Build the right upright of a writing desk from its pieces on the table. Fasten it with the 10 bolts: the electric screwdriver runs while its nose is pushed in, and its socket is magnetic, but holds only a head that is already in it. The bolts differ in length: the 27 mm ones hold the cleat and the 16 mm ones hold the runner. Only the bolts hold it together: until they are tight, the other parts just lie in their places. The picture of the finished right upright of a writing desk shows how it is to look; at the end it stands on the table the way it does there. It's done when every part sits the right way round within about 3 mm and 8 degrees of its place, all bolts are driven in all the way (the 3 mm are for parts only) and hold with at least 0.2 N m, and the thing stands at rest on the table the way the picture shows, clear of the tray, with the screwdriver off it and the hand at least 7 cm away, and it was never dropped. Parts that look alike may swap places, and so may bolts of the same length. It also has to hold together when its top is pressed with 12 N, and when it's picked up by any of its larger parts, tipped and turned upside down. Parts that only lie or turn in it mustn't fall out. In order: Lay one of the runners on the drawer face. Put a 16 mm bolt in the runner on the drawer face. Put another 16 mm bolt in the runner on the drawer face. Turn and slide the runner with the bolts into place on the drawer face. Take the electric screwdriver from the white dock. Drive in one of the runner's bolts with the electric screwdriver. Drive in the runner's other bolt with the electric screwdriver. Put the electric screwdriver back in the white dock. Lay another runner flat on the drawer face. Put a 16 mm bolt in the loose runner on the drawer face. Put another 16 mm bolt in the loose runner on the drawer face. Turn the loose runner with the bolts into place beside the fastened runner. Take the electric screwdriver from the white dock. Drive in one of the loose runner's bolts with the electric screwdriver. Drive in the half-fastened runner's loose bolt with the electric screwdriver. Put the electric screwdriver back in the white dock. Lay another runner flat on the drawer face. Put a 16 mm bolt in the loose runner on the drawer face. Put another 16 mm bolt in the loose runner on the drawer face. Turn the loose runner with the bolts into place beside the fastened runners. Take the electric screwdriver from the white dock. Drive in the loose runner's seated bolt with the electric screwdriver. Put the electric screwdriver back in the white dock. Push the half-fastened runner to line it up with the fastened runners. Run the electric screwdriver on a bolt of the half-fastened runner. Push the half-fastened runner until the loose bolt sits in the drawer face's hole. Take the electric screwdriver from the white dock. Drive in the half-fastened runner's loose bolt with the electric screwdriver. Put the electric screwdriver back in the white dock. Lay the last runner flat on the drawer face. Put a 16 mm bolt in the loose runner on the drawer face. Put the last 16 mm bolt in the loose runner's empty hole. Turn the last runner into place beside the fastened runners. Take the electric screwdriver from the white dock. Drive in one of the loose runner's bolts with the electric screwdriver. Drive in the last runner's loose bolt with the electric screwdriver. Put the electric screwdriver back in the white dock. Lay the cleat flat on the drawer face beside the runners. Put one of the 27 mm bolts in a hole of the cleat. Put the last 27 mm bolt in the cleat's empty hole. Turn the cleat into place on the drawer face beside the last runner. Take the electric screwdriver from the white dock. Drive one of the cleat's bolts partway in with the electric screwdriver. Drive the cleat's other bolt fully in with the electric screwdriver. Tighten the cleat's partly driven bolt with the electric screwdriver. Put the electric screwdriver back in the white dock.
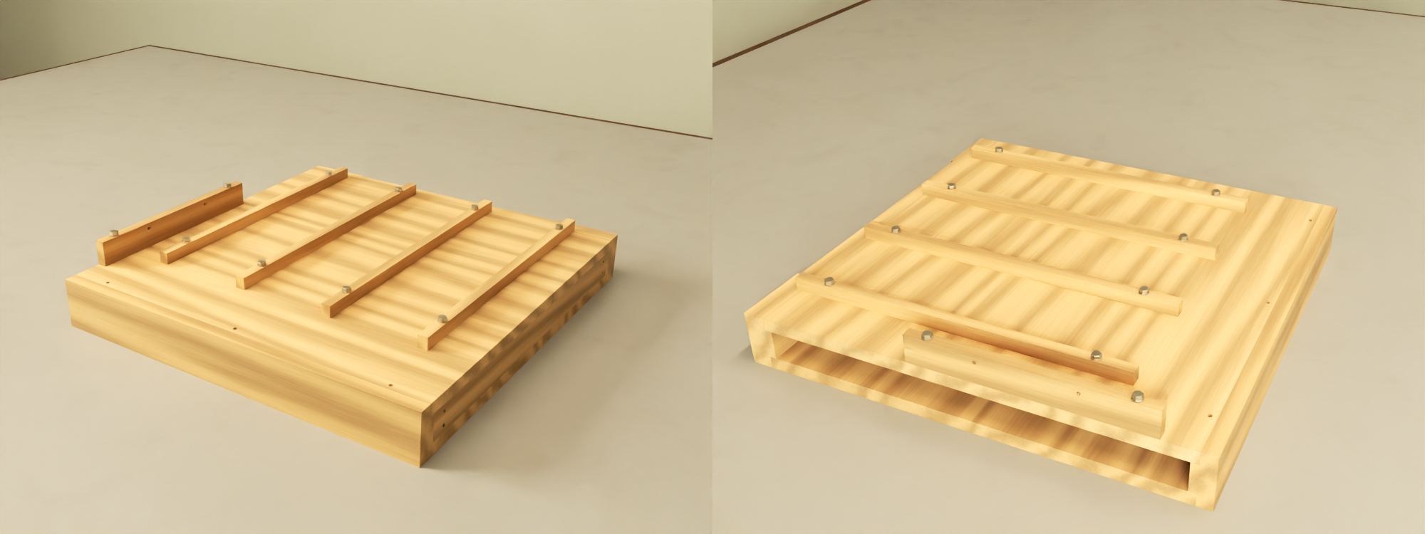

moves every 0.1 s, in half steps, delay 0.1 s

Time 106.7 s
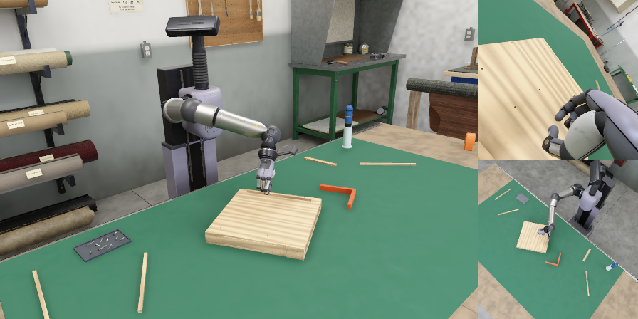C522 R518644535500600500471500404003t514528590i515551592m506537562r492534555e456581580

R370492497502444500500
R370496499502442500500
R368496500502442501500
R364496500500442502500
